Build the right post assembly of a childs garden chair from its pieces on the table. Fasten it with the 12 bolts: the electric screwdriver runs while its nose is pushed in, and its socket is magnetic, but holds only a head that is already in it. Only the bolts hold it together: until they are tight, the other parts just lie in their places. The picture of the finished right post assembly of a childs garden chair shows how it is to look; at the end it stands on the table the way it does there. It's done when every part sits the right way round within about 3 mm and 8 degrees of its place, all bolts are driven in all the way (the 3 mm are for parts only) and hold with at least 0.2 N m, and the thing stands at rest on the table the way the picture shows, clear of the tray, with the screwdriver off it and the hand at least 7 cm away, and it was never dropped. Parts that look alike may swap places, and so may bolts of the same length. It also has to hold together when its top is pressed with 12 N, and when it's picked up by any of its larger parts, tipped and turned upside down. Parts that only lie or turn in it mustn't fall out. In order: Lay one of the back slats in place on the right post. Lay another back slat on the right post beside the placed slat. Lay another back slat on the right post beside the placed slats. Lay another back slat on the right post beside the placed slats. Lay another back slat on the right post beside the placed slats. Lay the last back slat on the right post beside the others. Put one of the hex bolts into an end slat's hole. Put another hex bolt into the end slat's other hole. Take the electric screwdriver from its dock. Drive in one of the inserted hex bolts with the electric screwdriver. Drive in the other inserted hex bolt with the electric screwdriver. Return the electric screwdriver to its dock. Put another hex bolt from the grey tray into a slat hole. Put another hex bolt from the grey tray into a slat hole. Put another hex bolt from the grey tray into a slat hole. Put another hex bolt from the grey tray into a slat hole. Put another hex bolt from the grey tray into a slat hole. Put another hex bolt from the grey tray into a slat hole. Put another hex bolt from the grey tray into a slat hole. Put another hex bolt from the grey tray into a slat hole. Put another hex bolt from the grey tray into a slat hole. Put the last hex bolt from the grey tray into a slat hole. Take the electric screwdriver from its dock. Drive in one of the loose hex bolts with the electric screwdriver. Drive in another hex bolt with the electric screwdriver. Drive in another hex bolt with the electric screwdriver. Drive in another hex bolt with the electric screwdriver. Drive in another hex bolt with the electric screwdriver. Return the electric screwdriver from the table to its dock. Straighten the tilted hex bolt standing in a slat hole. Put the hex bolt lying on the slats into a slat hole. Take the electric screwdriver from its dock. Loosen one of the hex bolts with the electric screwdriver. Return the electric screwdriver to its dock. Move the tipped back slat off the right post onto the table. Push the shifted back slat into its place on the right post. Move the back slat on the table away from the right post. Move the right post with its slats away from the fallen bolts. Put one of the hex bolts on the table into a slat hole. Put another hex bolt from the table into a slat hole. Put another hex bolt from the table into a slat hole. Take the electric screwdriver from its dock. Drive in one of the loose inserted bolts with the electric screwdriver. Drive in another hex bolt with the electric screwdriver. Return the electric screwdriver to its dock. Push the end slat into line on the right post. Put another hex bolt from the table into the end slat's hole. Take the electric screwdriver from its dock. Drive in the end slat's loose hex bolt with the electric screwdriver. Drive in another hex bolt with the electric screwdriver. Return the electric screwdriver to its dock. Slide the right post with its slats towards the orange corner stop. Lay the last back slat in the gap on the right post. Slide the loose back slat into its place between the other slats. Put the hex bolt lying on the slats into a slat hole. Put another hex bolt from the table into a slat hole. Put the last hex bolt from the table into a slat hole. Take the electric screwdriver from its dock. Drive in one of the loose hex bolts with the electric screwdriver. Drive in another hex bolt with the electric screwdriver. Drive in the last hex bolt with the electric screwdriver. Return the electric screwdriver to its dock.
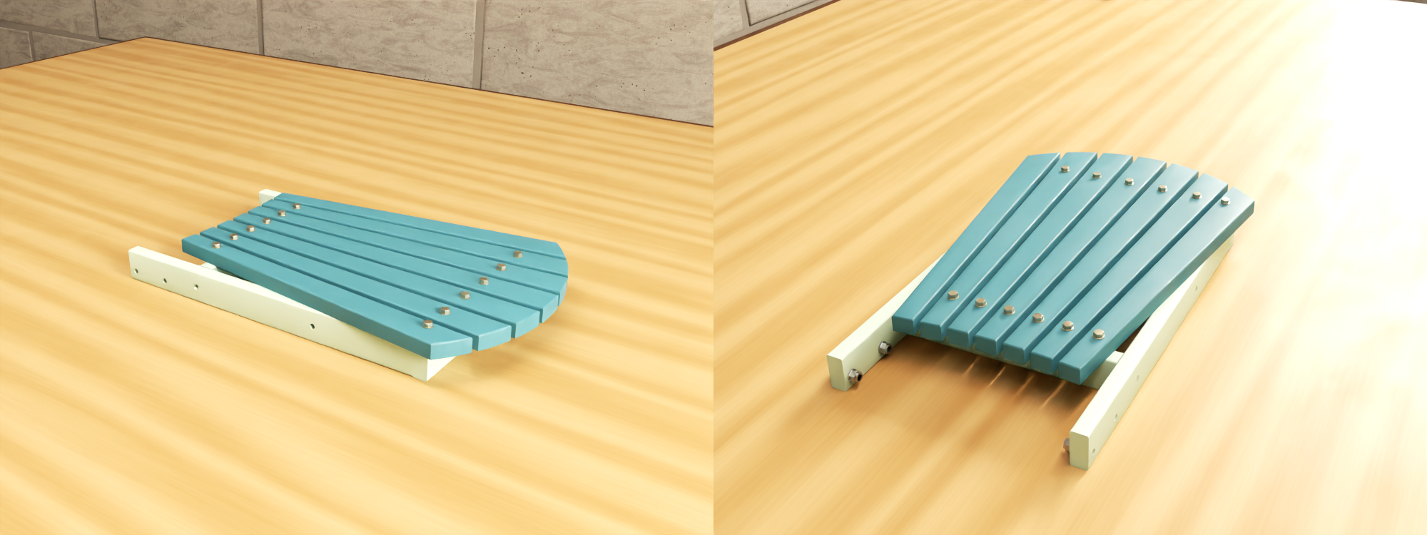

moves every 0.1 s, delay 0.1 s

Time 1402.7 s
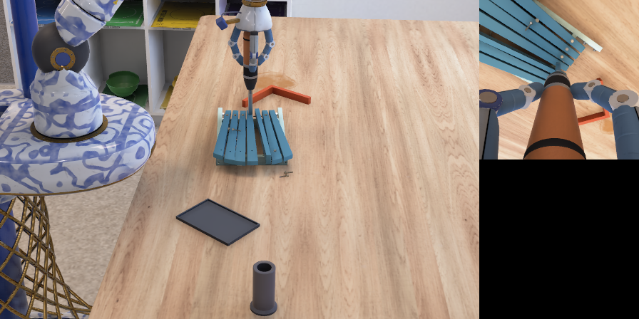C529 R508683703497600500495500600029t500473645i520510644m484508642e466583644

hold
hold
R500500501
hold
hold
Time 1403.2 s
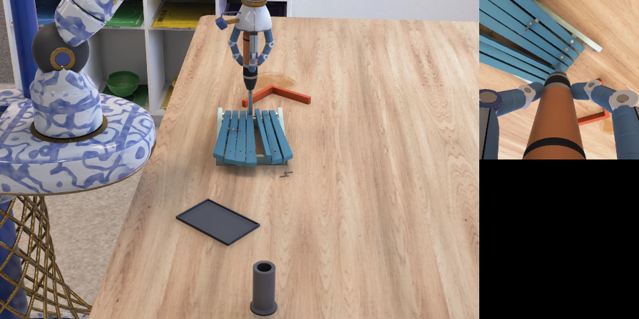C529 R508683703497600500495499600029t500473645i520510644m484508642e466583644

Ri480487487
Rm513493493
hold
R500500502500501500500i481487488
hold
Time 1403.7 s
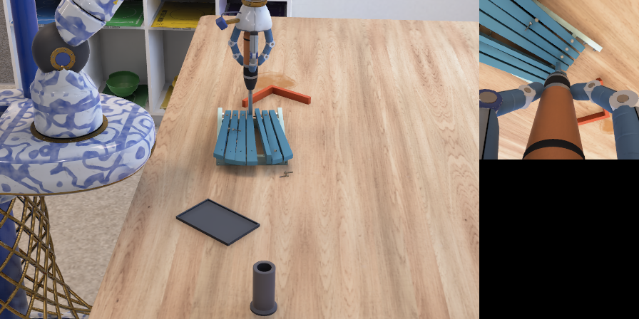C529 R508683703497600500496500600029t500473645i520510643m484508642e466583645

hold
hold
hold
hold
hold
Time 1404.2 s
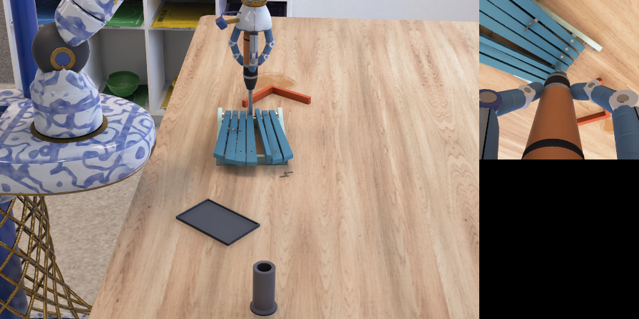C529 R508683703497600500496500600029t500473645i520510643m484508642e466583645

hold
hold
hold
hold
hold
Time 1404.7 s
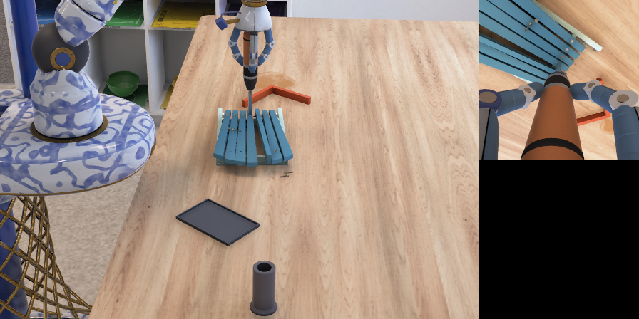C529 R508683703497600500496500600029t500473645i520510643m484508642e466583644

hold
hold
Rm512493493
hold
hold
